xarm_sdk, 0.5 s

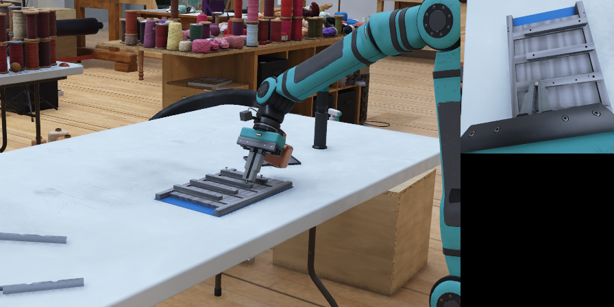R 653 -35 39, 1 52 -86, 100 2 2, 6. Base. Camera -322 1526 572, 54 -81 -25, -83 -56 2
arm.set_servo_cartesian([653.0, -35.1, 39.3, 178.6, -31.2, 91.9])
arm.set_gripper_position(46)
base.move(0.0, 0.0, 0.0)

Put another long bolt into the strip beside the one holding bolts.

arm.set_servo_cartesian([652.7, -35.5, 38.6, 178.6, -31.2, 91.8])
arm.set_gripper_position(162)
